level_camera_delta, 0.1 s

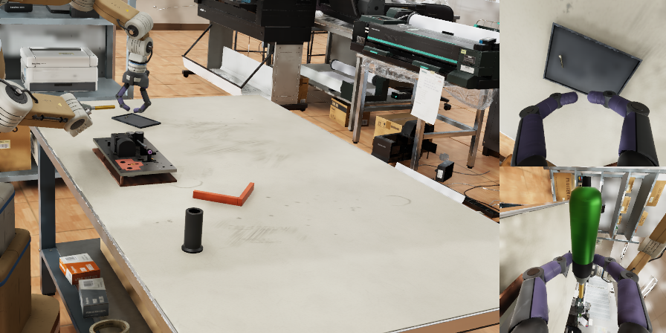R -475 568 2020, -27 15 95, -8 -99 13, 27, tips 0 -22 145, 0 22 146. L -353 657 2370, -10 99 3, 96 11 -28, 13, tips 0 15 130, 0 -14 131. Base. Camera 1457, 3 33 94, 100 -8 0

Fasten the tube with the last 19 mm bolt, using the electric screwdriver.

R500499501500500500485t500529487i500461480 L500500501500500500501t500500500i500500500 B484533500
